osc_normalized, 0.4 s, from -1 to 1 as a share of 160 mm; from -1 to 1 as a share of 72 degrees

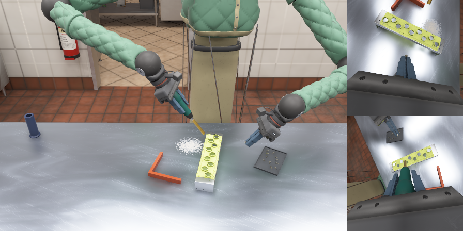R 649 -203 260, 1 57 -82, 93 -30 -21, 34. L 682 52 119, 1 -62 -79, -100 0 -1, 2. Base. Camera 1617 -223 877, -83 -1 -56, -1 100 0

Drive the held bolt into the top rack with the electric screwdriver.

[0.098, 0.427, -0.054, 0.045, 0.017, -0.024, 1.00, 0.000, 0.000, 0.000, 0.000, 0.000, 0.000, 0.99, 0.000, 0.000, 0.000]
